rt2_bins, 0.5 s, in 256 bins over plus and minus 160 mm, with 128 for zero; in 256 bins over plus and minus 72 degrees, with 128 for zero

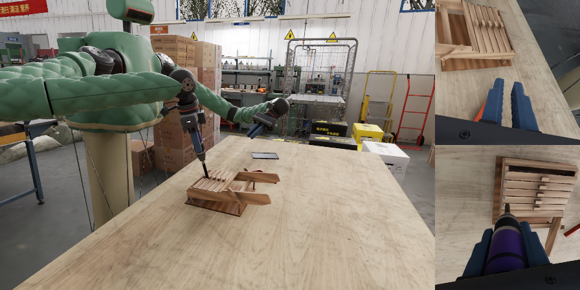R 602 -343 998, 17 21 -96, -33 93 14, 33. L 688 26 956, -48 -67 -57, -87 45 20, 12. Camera 947 -1071 1248, -34 89 -29, 93 37 3

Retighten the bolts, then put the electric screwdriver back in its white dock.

0 106 145 118 110 142 126 200 128 128 128 128 128 128 228
